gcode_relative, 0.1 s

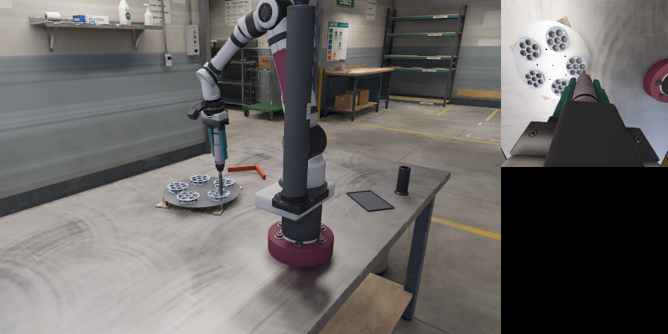R 332 -46 185, -1 -12 -99, -100 9 0, 32. Camera -425 704 510, 61 -72 -33, -77 -64 -1

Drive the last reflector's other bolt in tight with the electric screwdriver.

G91 G1 X0.0 Y0.0 Z0.0 A0.0 B0.0 C0.0 S0.0
